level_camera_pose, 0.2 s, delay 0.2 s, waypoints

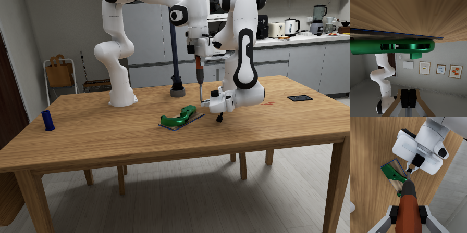R 99 221 1161, 1 100 -1, 34 -1 -94, 30. L 110 423 1157, -98 15 16, -17 -1 -99, 3. Camera 519, -3 38 92, 100 7 0
R525555540501600499534499406030 L527606539402515516483499401003

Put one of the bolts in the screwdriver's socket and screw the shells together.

R524556539501600500535499406000 L527606539402514516484499401000
